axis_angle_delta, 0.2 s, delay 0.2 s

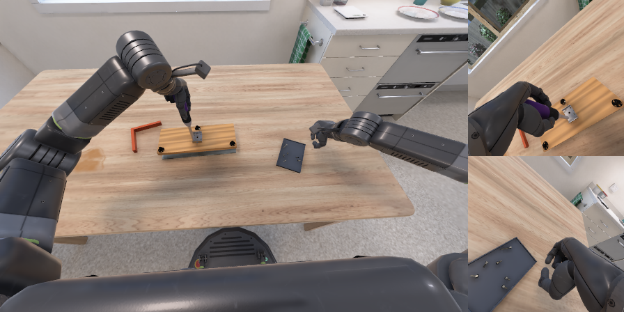R 468 -346 57, 0 1 -100, 99 -11 0, 1, tips 18 35 107, 18 59 107, 6 43 74, -10 40 66, -22 39 59. L 509 127 203, -6 0 -100, -100 -2 6, 22, tips 15 -28 124, 23 -63 124, 6 -66 124, -11 -43 56, -22 -42 51. Base. Head -3 53. Camera 106 -6 558, 53 -3 -85, -6 -100 0

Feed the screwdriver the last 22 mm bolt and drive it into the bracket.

right position: 0.0 0.0 0.0; gripper: 0.1; thumb: 0.0 0.0 0.0; index: 0.0 0.0 0.1; middle: 0.0 0.0 0.0; ring: 0.0 0.0 0.0; little: 0.0 0.0 0.0
left position: -0.2 0.0 -1.2; rotation: 0.33 0.94 -0.03 0.6; gripper: 0.7; thumb: 0.3 -3.0 -1.2; index: -0.1 1.0 -0.3; middle: 0.0 1.3 -0.5; ring: 0.0 0.1 -0.1; little: 0.0 0.0 0.0
base: 0.0 0.0 0.0
